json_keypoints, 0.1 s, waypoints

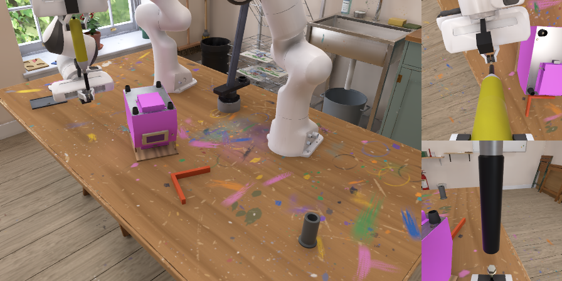R 580 -88 213, 21 97 -15, 98 -21 0, 2. L 583 -76 449, 0 1 -100, -93 37 0, 34. Camera 1031 974 735, -58 -61 -54, -73 69 0
{"right": {"points": [555.2, -203.7, 230.6, 569.4, -85.4, 212.5, 590.8, -90.0, 212.5]}, "left": {"points": [582.9, -77.0, 568.7, 557.9, -65.8, 448.8, 607.6, -85.8, 448.6]}}

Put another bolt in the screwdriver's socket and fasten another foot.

{"right": {"points": [554.9, -203.8, 232.2, 568.3, -85.5, 212.8, 591.3, -90.4, 212.9]}, "left": {"points": [583.4, -76.9, 569.9, 574.1, -72.0, 450.0, 592.6, -79.4, 449.9]}}
